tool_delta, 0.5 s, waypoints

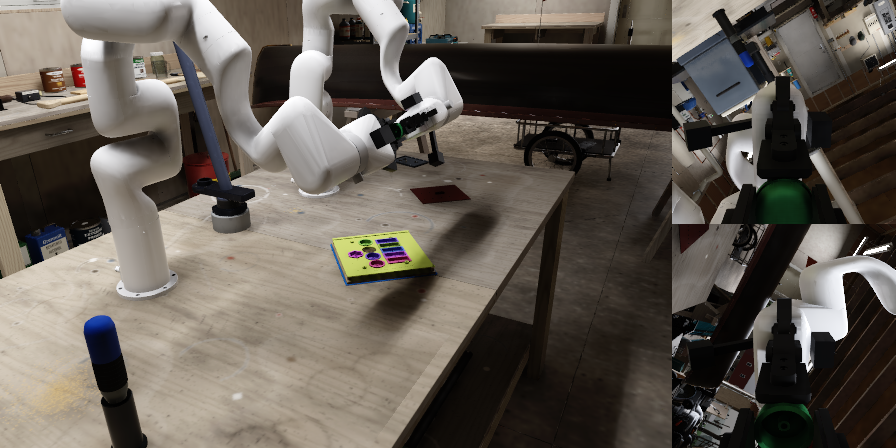R 97 255 1037, 55 -1 84, -43 -86 27, 34. L 123 255 1079, -53 0 -85, 74 -50 -46, 31. Camera 555, -2 39 92, 100 4 0

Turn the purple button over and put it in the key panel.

R500500497500500500490 L500500496500500500513
